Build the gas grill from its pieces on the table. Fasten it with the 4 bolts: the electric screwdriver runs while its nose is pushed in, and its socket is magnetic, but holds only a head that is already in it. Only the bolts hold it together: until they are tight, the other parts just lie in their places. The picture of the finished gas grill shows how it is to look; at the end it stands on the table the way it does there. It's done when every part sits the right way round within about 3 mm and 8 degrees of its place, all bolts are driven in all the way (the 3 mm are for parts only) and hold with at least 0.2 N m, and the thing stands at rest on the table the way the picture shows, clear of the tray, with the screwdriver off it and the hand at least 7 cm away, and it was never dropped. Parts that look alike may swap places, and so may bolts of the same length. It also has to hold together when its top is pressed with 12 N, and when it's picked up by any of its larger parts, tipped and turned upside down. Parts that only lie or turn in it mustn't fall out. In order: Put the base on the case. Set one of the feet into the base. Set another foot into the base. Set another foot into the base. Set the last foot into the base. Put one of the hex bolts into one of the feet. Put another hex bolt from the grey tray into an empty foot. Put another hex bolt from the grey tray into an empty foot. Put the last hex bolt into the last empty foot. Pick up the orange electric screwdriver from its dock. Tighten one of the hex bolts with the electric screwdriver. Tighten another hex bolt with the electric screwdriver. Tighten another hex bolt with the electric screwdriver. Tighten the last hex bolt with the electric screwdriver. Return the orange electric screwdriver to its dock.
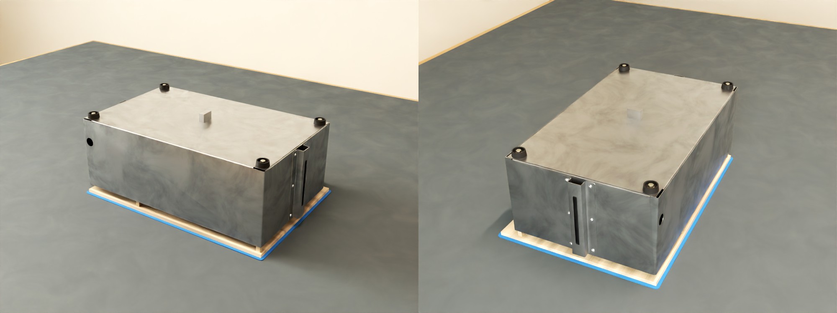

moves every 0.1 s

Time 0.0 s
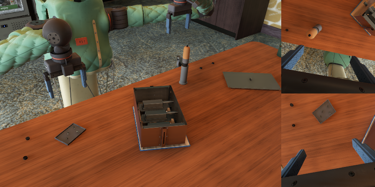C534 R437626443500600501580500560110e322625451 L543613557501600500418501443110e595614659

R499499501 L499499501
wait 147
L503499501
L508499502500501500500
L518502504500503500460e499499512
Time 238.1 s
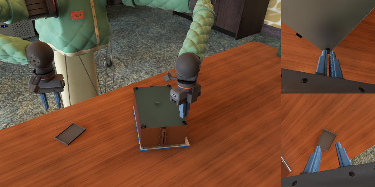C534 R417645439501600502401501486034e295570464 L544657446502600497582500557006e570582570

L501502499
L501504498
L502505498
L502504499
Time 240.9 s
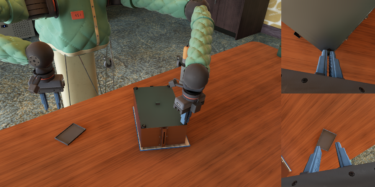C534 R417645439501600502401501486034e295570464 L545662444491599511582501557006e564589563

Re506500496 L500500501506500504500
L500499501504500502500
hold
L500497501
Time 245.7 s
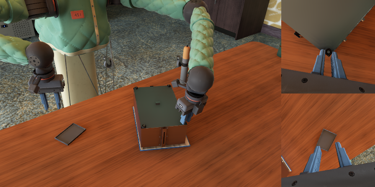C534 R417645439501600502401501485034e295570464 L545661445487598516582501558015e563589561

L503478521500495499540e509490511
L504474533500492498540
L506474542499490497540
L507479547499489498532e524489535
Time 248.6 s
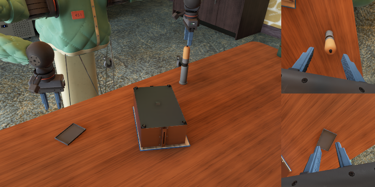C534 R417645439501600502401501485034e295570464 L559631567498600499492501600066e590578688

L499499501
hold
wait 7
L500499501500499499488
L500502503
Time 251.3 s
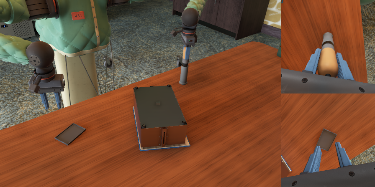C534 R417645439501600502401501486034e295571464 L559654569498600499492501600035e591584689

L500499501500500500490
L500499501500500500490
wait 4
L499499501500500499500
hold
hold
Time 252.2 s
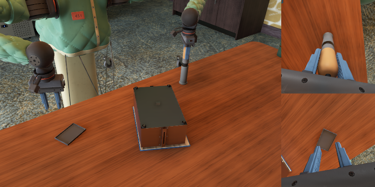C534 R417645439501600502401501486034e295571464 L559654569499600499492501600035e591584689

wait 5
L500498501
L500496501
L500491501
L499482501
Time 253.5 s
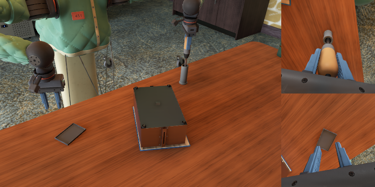C534 R417645439501600502401501486034e295571464 L560638569499600499492501600035e590581690

L498456499e501486493
L495457497
L489461492
L480467485
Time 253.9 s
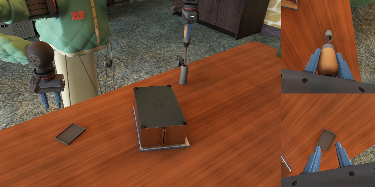C534 R417645439501600502401501486034e295571464 L557621566499600499492501600035e590576687

L471474477e507480459
L465483469
L461488464e505479442
L460493465
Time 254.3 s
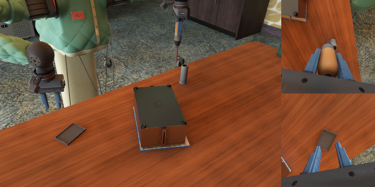C534 R417645439501600502401501485034e295571464 L542615552499600500492500600035e593568669

L459493466e500482442
L458494466
L458495466e495484439
L458496466
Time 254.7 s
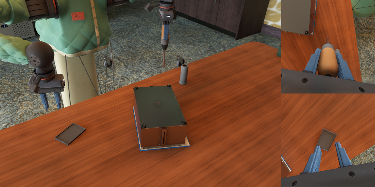C534 R417645439501600502401501485034e295571464 L525613537499600500492500600035e593560645

L457496465e490487438
L458498466
L458499465e485490440
L459501466
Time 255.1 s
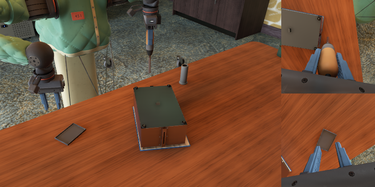C534 R417645439501600502401501486034e295571464 L509614523499600500492500600035e588554620

L461503467e481496444
L463506469
L471507475e483502458
L479506484
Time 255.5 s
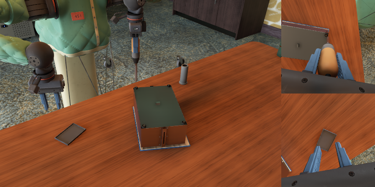C534 R417645439501600502401501486034e295571464 L494617509499600500492500600035e580552599

L489502492
L496499498
hold
L500498501
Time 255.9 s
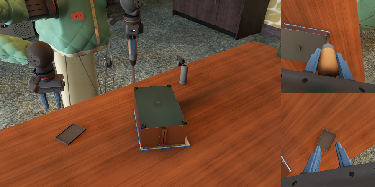C534 R417645439501600502401501485034e295571464 L491618506499600499492501600035e579553595

hold
hold
hold
hold
hold
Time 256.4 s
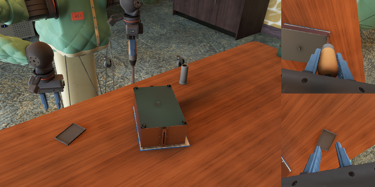C534 R417645439501600502401501486034e295571464 L490618506499600499492500600035e578553595

hold
hold
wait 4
L503501502
L507506502500500501500
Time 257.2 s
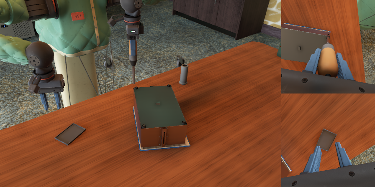C534 R417645439501600502401501485034e295571464 L491619506499600499492500600035e579553595

L509509502
L508509502499500501500e504509501
L505506502
L502502502
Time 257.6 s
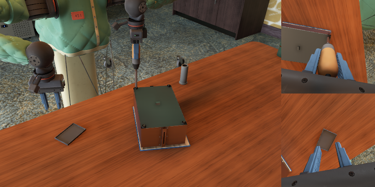C534 R417645439501600502401501486034e295570464 L494623506498600499492501600035e581556597

L500501503
hold
L500499501
L501499500
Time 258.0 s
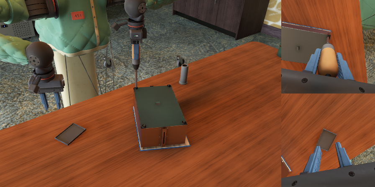C534 R417645439501600502401501486034e295571464 L494623507498600499492501600035e581556597

hold
L502499502
L502499503
L501499504
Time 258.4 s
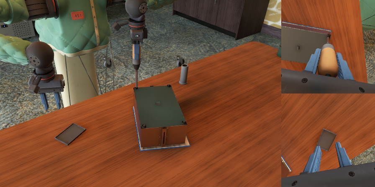C534 R417645439501600502401501486034e295571464 L495623507497600499492501600035e581556598

L499499504
L498499503
L498499502
hold
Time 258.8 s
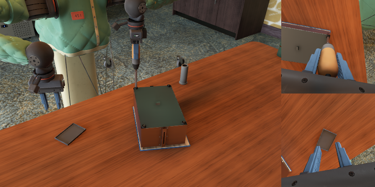C534 R417645439501600502401501485034e295571464 L494623507498600499492501600035e581556597

L499499500
L500498499
hold
L501498501
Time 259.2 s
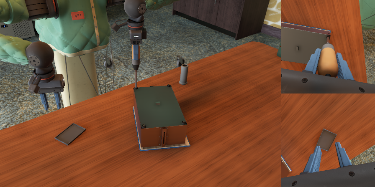C534 R417645439501600502401501485034e295571464 L494624507498600499492501600035e581556596

hold
L501499502
L500500502
L500502502
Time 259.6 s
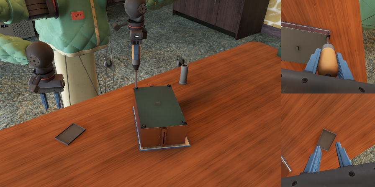C534 R417645439501600502401501486034e295571464 L494624507498600499492501600035e581557597

L500503501
L500504501
L500504501
hold
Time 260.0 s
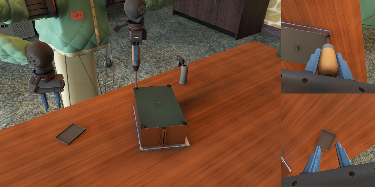C534 R417645439501600502401501486034e295571464 L494625507498600499492501600035e581557596

hold
hold
L500502502
L500503503
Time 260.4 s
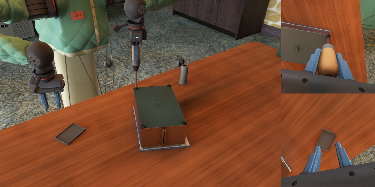C534 R417645439501600502401501486034e295571464 L494625507498600499492501600035e581557597

hold
L500503501
hold
L500503501
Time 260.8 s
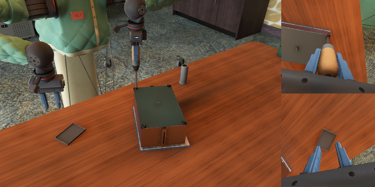C534 R417645439501600502401501485034e295571464 L494625507498600499492501600035e581557596

hold
hold
hold
hold
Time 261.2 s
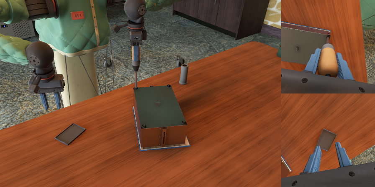C534 R417645439501600502401501486034e295571464 L494625507498600499492501600035e581557597

hold
L500503501
L500504501
hold
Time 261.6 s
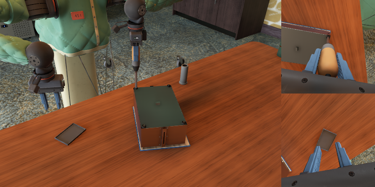C534 R417645439501600502401501485034e295571464 L494625507498600499492501600035e581557596

hold
hold
hold
hold
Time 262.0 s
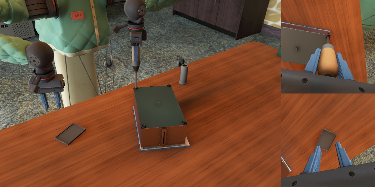C534 R417645439501600502401501486034e295571464 L494625507498600499492501600035e581558596

hold
L501503501
hold
hold
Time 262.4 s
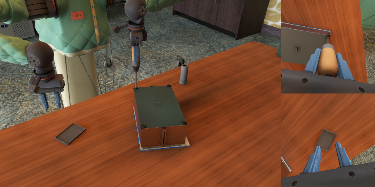C534 R417645439501600502401501486034e295571464 L494626507498600499492500600035e581558596

L500503501
hold
hold
hold
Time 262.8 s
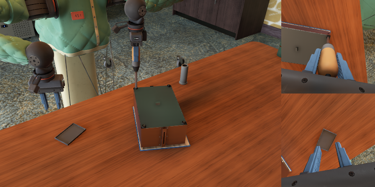C534 R417645439501600502401501486034e295571464 L494626507498600499492500600035e581558596

hold
L500503502
hold
hold
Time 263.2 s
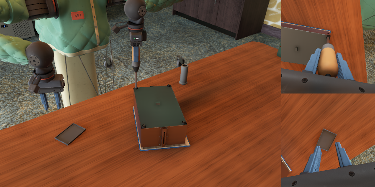C534 R417645439501600502401501486034e295571464 L494626507498600499491501600035e581558596

L501503502
hold
hold
L500504501
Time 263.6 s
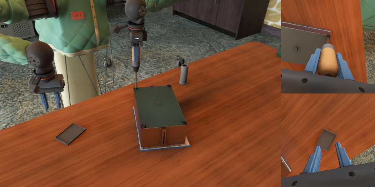C534 R417645439501600502401501486034e295571464 L494626507498600499491501600035e581558597

hold
hold
hold
hold
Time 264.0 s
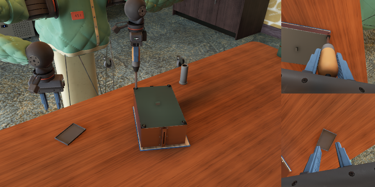C534 R417645439501600502401501486034e295571464 L494626507498600499492501600035e581558596

hold
hold
hold
hold
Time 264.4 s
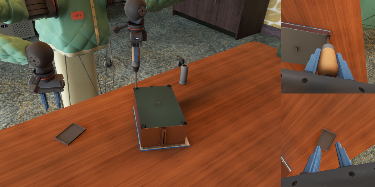C534 R417645439501600502401501485034e295571464 L494626507498600499492501600035e581558596

hold
L501502501
L501499501e498500497
L500492501
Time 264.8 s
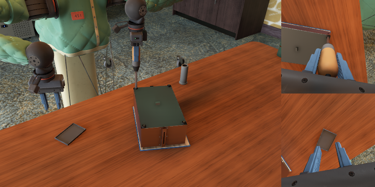C534 R417645439501600502401501486034e295571464 L494625507497600499492500600035e581557597

L499486499
L500479491
L501476480
L503479468e487495477
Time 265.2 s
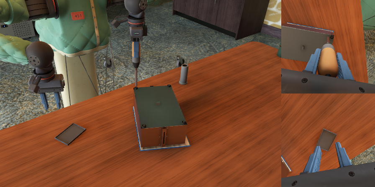C534 R417645439501600502401501486034e295571464 L494618500498600499492501600035e579554594

L504484459
L505487453e481500467
L505491452
L506493453e479504466
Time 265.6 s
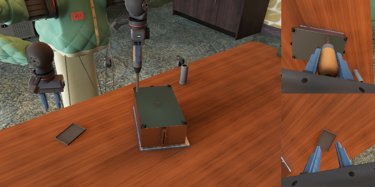C534 R417645439501600502401501486034e295571464 L497614480497600499492500600035e572553583

L507495452
L506495451e476507463
L505497451
L504500453e473509463
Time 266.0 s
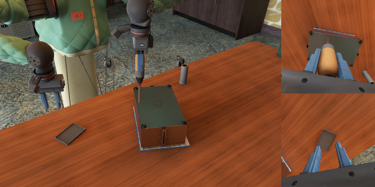C534 R417645439501600502401501485034e295571464 L499613459497600499492500600035e564554570

L503504455
L504506458
L506507464e475514470
L505506477
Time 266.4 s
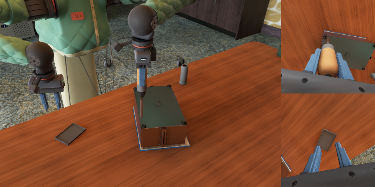C534 R417645439501600502401501485034e295571464 L501616441497600499492500600035e554558558

L502504488
L501502496
hold
hold
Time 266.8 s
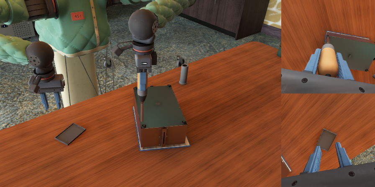C534 R417645439501600502401501485034e295571464 L502618439498600499492501600035e552559555

hold
hold
hold
L500497502
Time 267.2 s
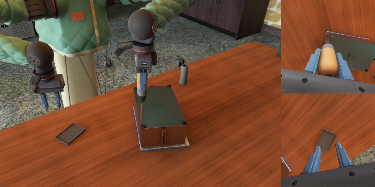C534 R417645439501600502401501486034e295571464 L501618439498600499492501600035e552559555

hold
hold
hold
hold
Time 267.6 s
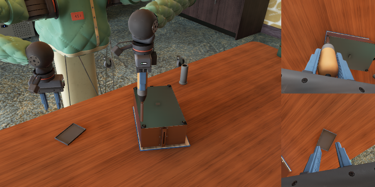C534 R417645439501600502401501485034e295571464 L501618439498600499492501600035e552559555

hold
hold
hold
L503500502
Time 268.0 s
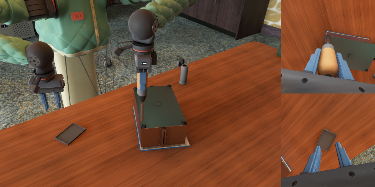C534 R417645439501600502401501485034e295571464 L501618439498600499492501600035e552559555

L506504502
L507507502
L505507502
L503506502
